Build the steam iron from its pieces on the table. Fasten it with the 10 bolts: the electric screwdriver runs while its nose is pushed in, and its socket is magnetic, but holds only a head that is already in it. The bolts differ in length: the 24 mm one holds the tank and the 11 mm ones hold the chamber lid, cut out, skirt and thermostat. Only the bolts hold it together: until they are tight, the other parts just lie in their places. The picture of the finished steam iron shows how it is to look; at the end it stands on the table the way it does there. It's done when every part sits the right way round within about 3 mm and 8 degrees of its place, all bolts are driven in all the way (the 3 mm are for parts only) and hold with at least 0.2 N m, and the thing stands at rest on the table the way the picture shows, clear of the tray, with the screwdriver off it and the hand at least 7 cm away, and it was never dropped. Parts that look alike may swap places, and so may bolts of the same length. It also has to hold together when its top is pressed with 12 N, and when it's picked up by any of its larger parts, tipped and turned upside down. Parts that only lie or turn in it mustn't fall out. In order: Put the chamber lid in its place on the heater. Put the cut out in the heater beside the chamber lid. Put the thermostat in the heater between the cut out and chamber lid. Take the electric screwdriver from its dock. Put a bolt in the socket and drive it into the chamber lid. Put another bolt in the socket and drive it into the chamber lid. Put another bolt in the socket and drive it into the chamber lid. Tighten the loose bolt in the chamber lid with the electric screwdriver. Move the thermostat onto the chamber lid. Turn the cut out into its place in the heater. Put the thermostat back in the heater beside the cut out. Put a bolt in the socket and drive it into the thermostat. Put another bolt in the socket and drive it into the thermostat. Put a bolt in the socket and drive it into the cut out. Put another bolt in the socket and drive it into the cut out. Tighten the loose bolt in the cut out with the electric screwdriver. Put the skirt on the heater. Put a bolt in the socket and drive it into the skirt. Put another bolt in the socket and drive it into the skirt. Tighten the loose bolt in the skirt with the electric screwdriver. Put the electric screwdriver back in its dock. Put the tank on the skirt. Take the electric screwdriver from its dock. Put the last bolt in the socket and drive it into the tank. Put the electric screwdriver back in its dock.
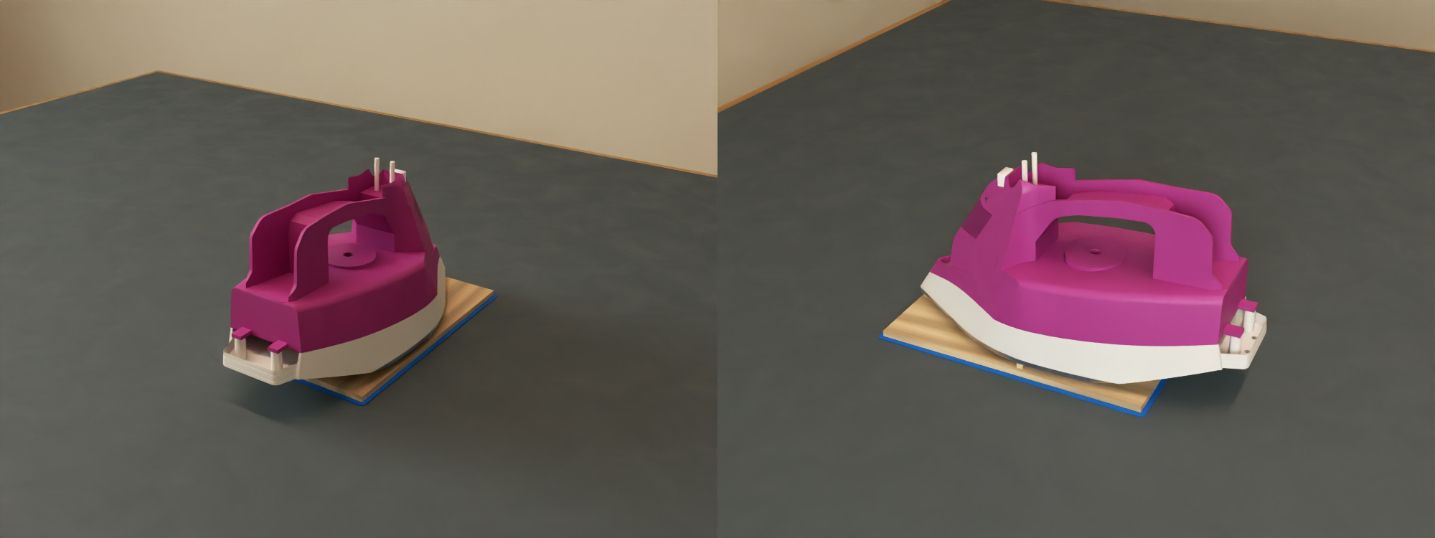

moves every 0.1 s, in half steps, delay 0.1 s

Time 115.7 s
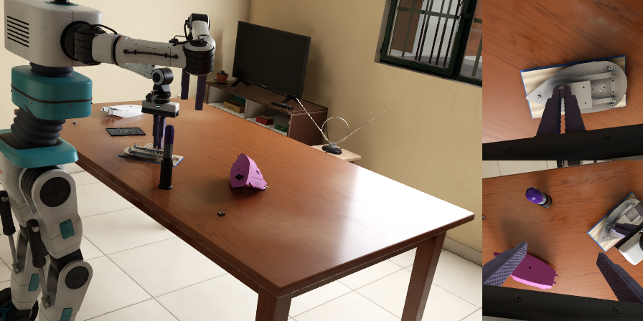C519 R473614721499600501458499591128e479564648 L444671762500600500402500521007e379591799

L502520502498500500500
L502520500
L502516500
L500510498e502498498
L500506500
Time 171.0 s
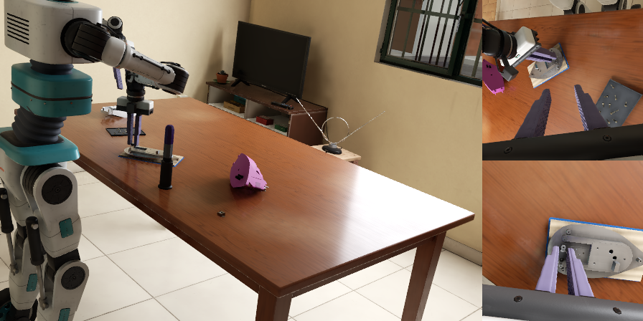C519 R419672770501600501598499478015e458593706 L402628816529581449424552538043e311585825

R500518500
R500512500
R500508500
hold
R500504500
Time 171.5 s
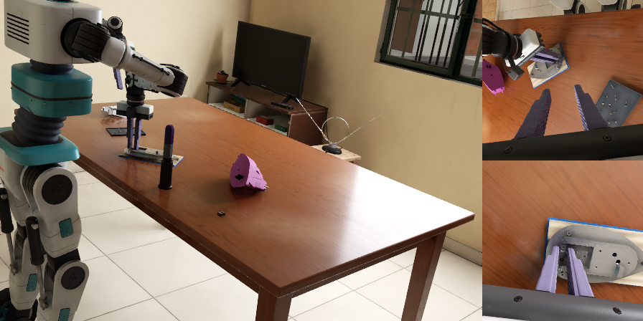C519 R419676769501600502598499479015e457594706 L402628816529581449424552538043e311585825

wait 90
R500504500500500500507
hold
R500504500500500500514
R500502500500500500506
hold
hold
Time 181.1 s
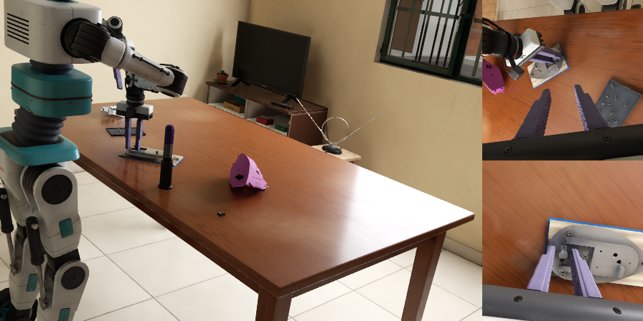C519 R418676769502600501598499479028e457595706 L402628816529581449424552538043e311585825

hold
hold
hold
R500486500
R500466500
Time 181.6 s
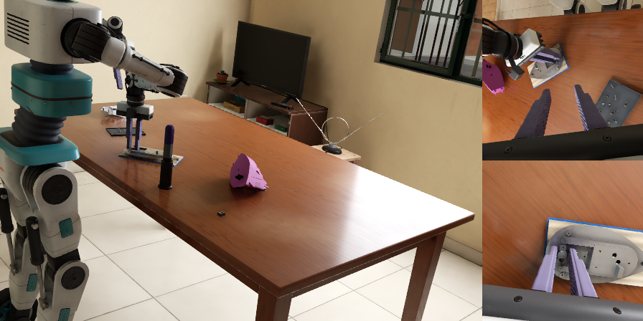C519 R419676769502600501598499479021e457595706 L402628816529581449424552538043e311585825

R500458500
R498462498
R498476498
hold
hold
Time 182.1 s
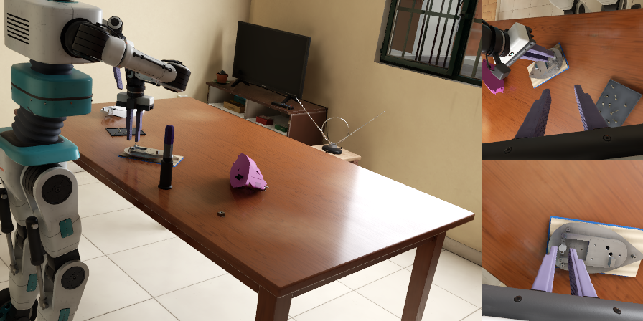C519 R419667769502600502598499479021e459591706 L402628816529581449424552538043e311585825

hold
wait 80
R502498500
R508490497502500496500
R517480493505498488500
R529466488510496481500
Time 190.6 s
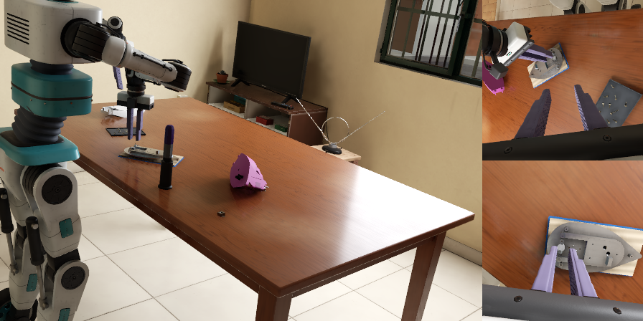C519 R420666769504600503598497479021e460590705 L402628816529581449424552538043e311585825

R540450483512496475500
R548436480515494471500
R554428477517494469500
R559422473517496469500
R559420467517496471500
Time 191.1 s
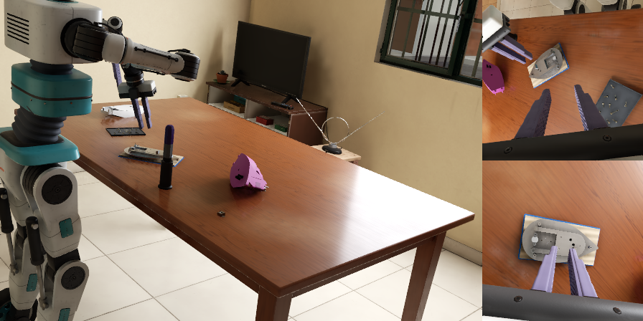C519 R432650763528594517595475482021e467580701 L402628816529581449424552538043e311585825

R559422463514498477500
R558428459509502485500
R554438456505506494500
R552446454500508502500e528462430
R551452448495512512500
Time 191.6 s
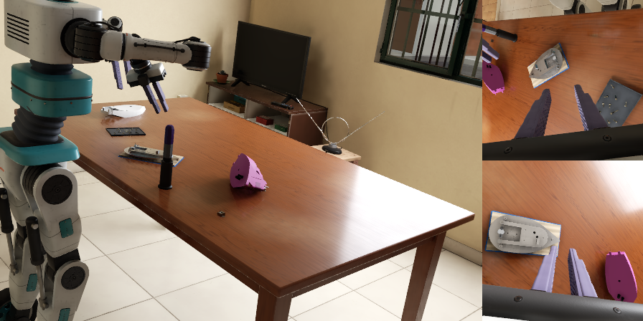C519 R447630752541587526590464477021e475568686 L402628816529581449424552538043e311585825

R549456442492516521500
R546462434487520533500
R544466430480524540500
R538472435478524542500
R531478444481520538500
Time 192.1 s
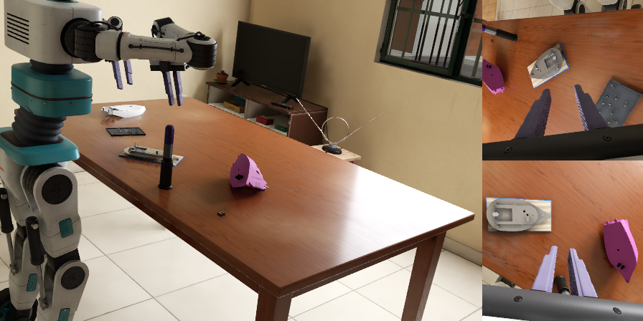C519 R460619735519598510592486464021e480562662 L402628816529581449424552538043e311585825

R519486462488514527500
R512490477493510515500
R505496490495504508500
hold
hold
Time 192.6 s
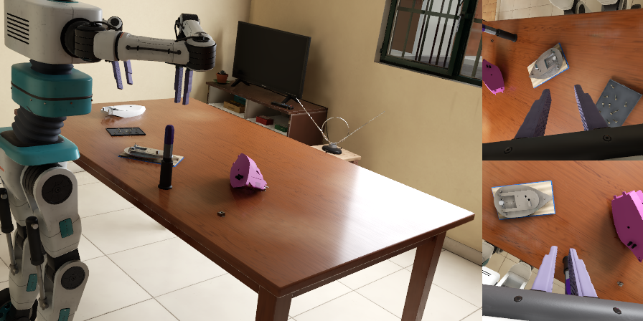C519 R464616728500600501590500456021e480562654 L402628816529581449424552538043e311585825

hold
hold
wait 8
B500500498
R503498492500504500500 L506498497500502500500 B500500487
R506498474500508500500 L525498490500506500500 B500500469
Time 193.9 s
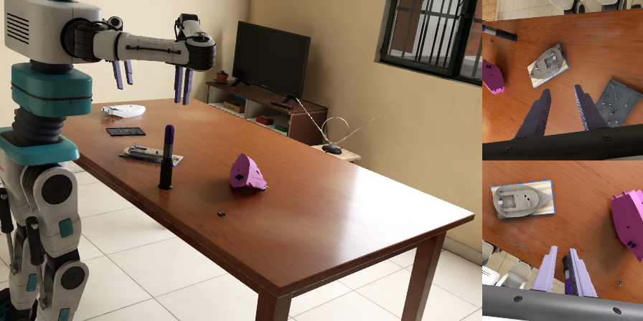C519 R464616727501600501589500455021e480562654 L402628816529581449424552539043e312585825

R512498455500510500500 L546498478500510502500 B500500453
R511500447500512500500 L553500470502512502500 B500500442
R506500456500512500500 L542500474502512500500 B500500439
R500500474 L523500484 B500500443
R498500498 L504500500 B500500454
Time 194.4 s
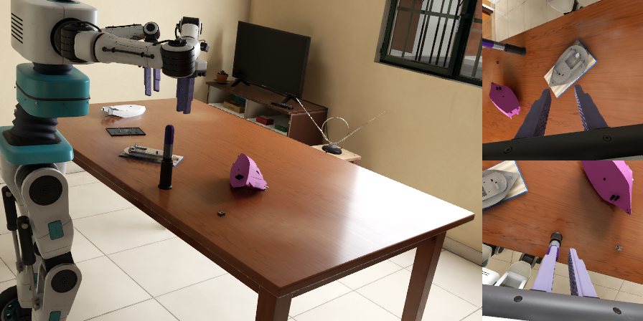C519 R468616694501600501573499431021e467562623 L434628797512581443438552559043e347587828

R500500522500494502500 L483500517500494500500e473492510 B500500470
R502500542500490500500e519492540 L463500531500490500500
R501498552498488500500 L454500540500486498500
R500498546498488500500 L461500533498488498500
R500502526500492500500 L476500518498494500500
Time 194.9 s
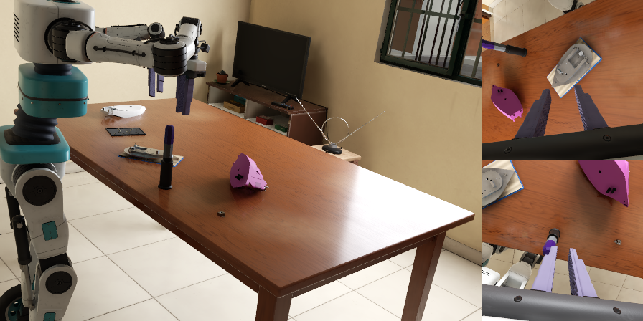C519 R468615695501600500573500431021e462561618 L434628797513581443438552559043e352585831

R501502508 L492500505
hold
R500500502
hold
L500500500500498500500
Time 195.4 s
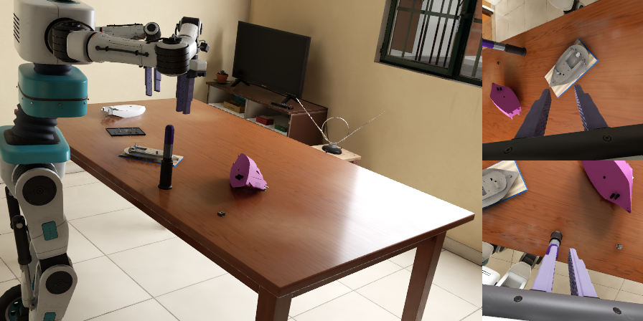C519 R468616697501600501574500433021e464561622 L432628799514581443437552558043e348585832

hold
L500500500500500500500
hold
hold
hold
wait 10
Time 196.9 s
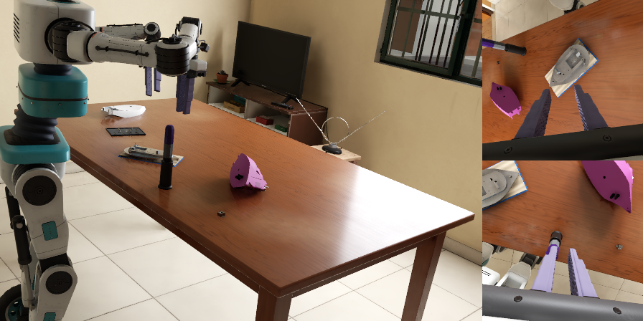C519 R468616697501600501574500433021e464561622 L432628799514581443437552558043e347585832

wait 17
R502502498500498500500
R507506493500494500500
R515514485502488500505
R524528476502480500500
R531542467502472500503
R538554457502464500500
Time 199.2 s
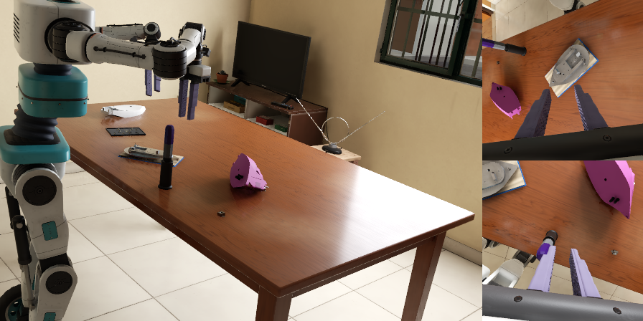C519 R472620693501600502582500442026e462563618 L432628799514581443437552558043e347585832

R544558452504458500500
R544556452504458500500
R542556453502458498503
R544558454502456498500
R545558450502454498504
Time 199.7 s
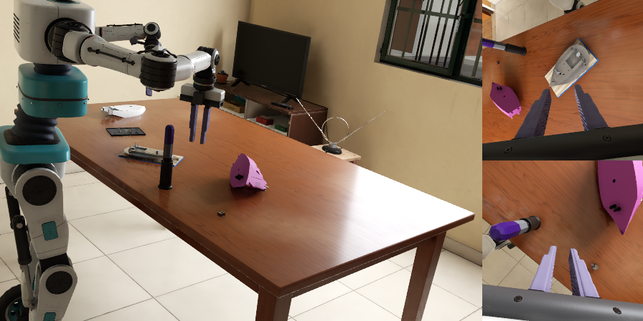C519 R483636680499600504597502478024e457569608 L432628799514581443437552558043e347585832

R547560446500450496500
R545562442500446496505
R543562442498446498500
R541560441498444498500
R541560441498442498500
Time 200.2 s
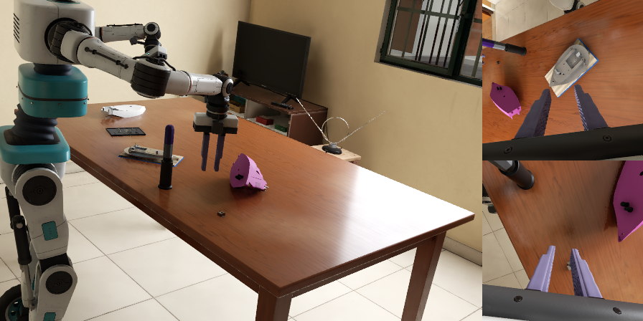C519 R496653664499600504597500526029e453573603 L432628799514581443437552558043e347585832

R541558441496442496500
R537550449496446496504
R528538460496456498500e502502504
R518524473498470498497
R514514483498482498500
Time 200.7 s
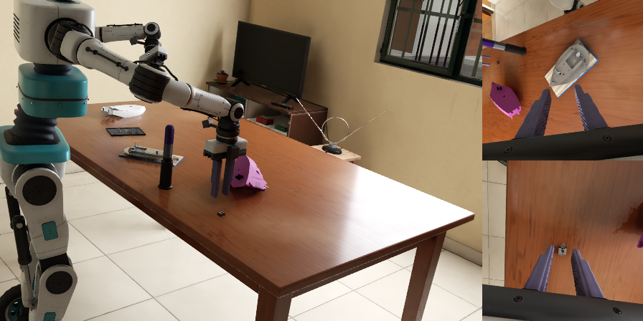C519 R505666651499600501574500567033e452576603 L432628799514581443437552558043e347585832

R505508492498492500500
hold
hold
R500498500
hold
hold
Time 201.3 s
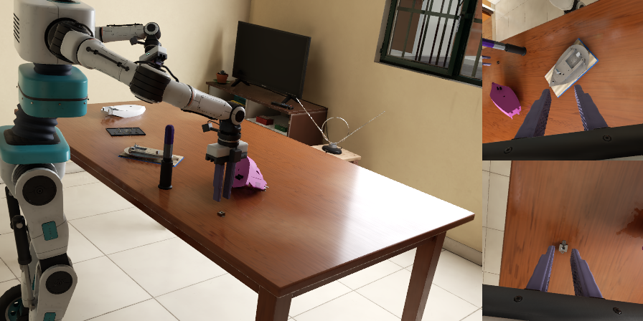C519 R506667649500600501570500571030e453576603 L432628799514581443437552558043e347585832

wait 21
R500502500
R502514498
R504526498
R504534498502500498500
R504536498
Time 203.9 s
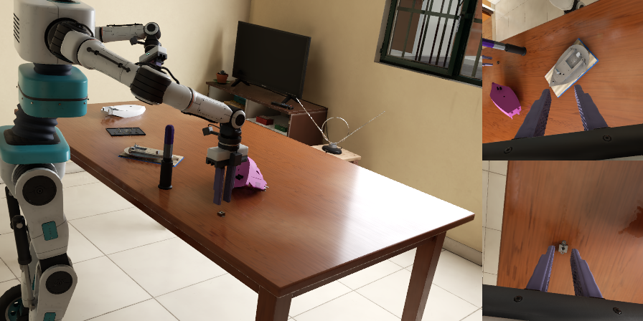C519 R507671649500600501570500571030e453577604 L432628799514581443437552558043e347585832

R502532498
R500528500500502500494
R500520502
R500512500
R500506500
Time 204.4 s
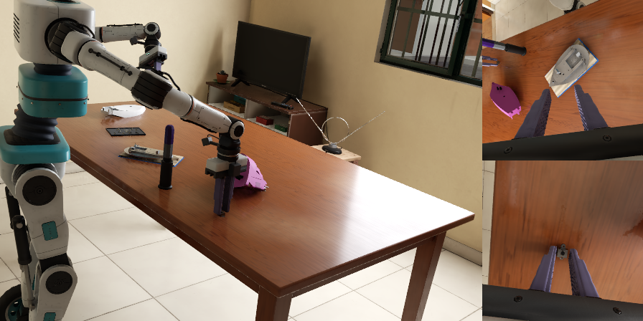C519 R507678649500600502571499570024e454580606 L432628799514581443437552558043e347585832

hold
hold
R500500500500500500484
hold
hold
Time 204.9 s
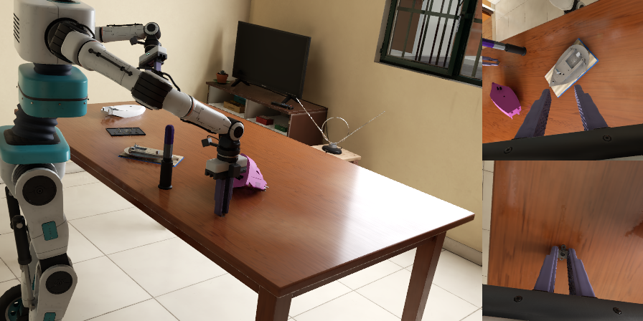C519 R507679649500600502571499570017e454581606 L432628799514581443437552558043e347585832

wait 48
R500498500 L500498500
R500494500 L500488500498502500500
R500488500 L502474500496504500500
R500476500 L502460500496504502500
R500466498 L500446498496502502500
R500460500 L498438498500500500500
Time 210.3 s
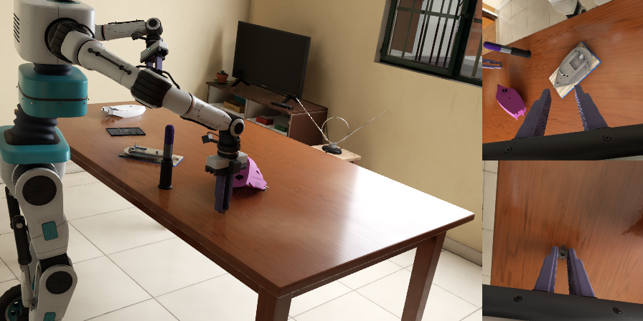C519 R507675649500600501571499570017e453580605 L432621799512579440438553558043e349583832

R500462500 L498438500502498498500
R500472500 L500452500504498500500
R500484502 L500470500504498500500
R500494502 L500486500
hold
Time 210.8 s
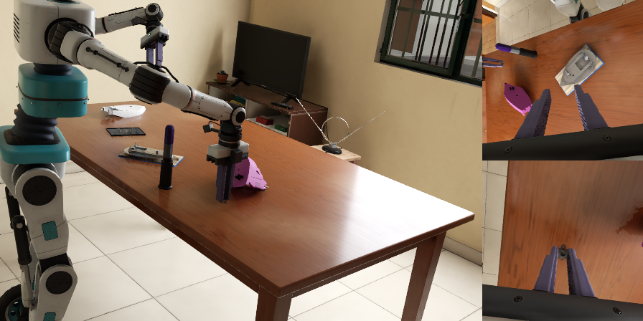C519 R507668649500600502571499570017e452577603 L432609799514581443437552558043e351579832

L500500500
hold
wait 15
R500494498 L500496498 B499500497
R497494490 L505496494 B498500491
R492498479500504500500 L513496489500504500500 B497500482
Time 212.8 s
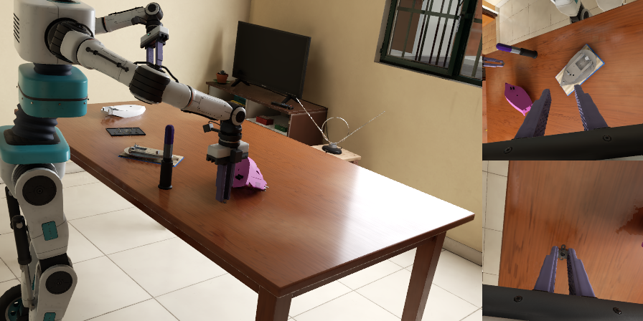C519 R507667648500600501571499570017e452576603 L432609798513581442437552558043e351579832

R489502469500506500500 L521500484500506500500 B495500474
R489502463500506500500 L524500478500506500500 B494500467
R485500463500506500500 L522500478500506500500 B492500460
R483498466500506500500 L520500480502506500500 B491501452
R483500468500508500500 L520500480502506500500 B490501446
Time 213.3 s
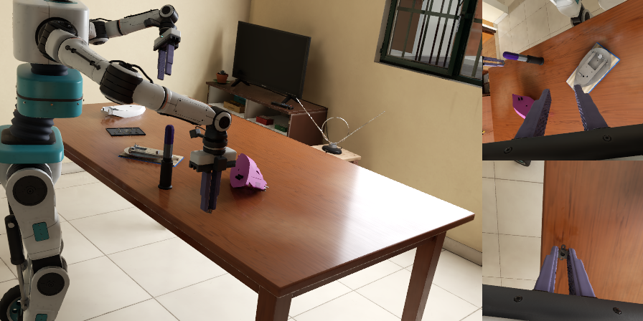C519 R494667624500600501581499559017e434575587 L445608783504580441447552567043e370579828

R482500470 L518500477500506498500 B489501440
R482500472500506500500 L516500479500506498500 B488500435
R482500474500506500500 L512498479500506500500 B487501430
R484500479500504500500 L510498481500504500500 B486501426
R485500485500504500500 L507502485500504500500 B485501423
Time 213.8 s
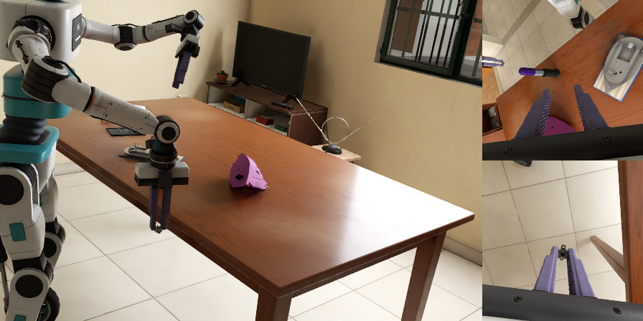C519 R461667584501600501595499532017e394573566 L460608751487581442469552580043e401580814

R485498487500504500500 L505500486 B485501421
R487500489 L503500488500502500500 B485501419
R491500493500502500500 L503500490 B484501417
R492500497 L501500494500502498500 B484501417
B485501418
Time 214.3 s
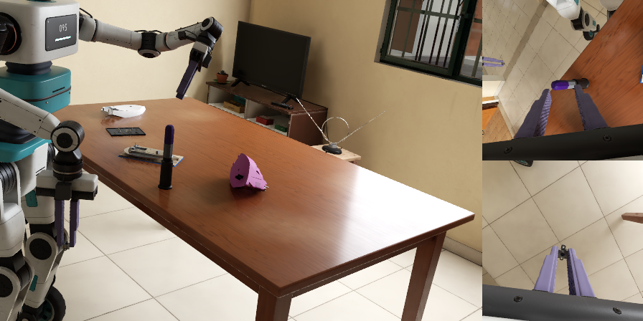C519 R410667552501600500600499500017e340572557 L463608711468581450496552585043e428580788

B485501420
R506500503 L502500504500498500500 B485501422
R510498503 L501500508e497494512 B486501424
R512498503500498502500 L501500510500498500500 B487501428
R516500503500496500500 L503500512500496500500 B487501433
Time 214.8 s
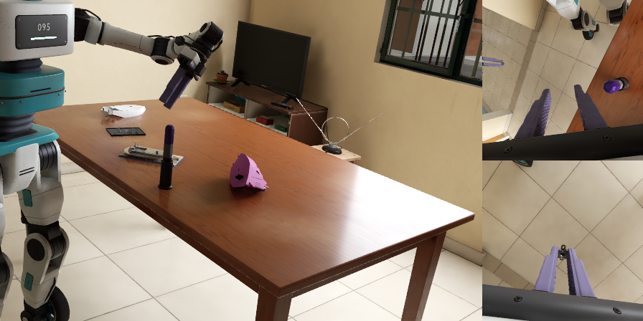C519 R356667540501600500595499470017e291572565 L454608675455581462522552583043e444579760

R522500504500496500500 L505500516 B488501438
R524498502500496500500 L504500518498496500500 B489501443
R526500500500496500500 L506500521498494500500 B490500449
R528500500500496500500 L508500521500494500500 B492500456
R532500501500494500500 L510500523500494500500 B493500463
